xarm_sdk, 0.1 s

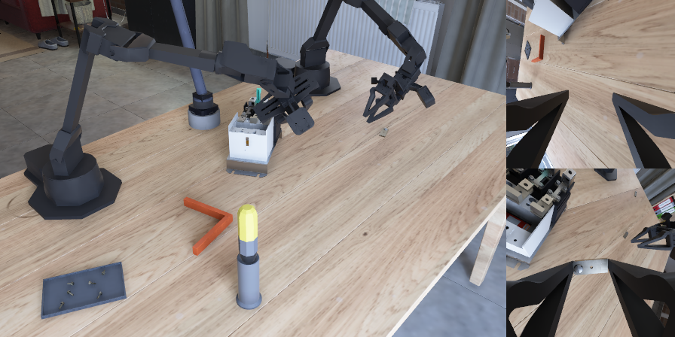R 402 -42 178, -13 66 -74, 49 69 53, 39. L 469 187 111, -19 -68 -71, -16 74 -66, 52. Camera 1019 -832 664, -59 60 -54, 72 69 -1
right.set_servo_cartesian([402.0, -41.6, 177.8, 144.1, -24.7, 161.1])
right.set_gripper_position(505)
left.set_servo_cartesian([468.6, 187.3, 110.8, -137.4, -14.4, 179.8])
left.set_gripper_position(673)

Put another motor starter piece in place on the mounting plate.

right.set_servo_cartesian([384.7, -49.7, 175.9, 148.1, -14.5, 170.0])
right.set_gripper_position(376)
left.set_servo_cartesian([464.9, 220.6, 98.7, -152.1, -12.8, 185.1])
left.set_gripper_position(674)
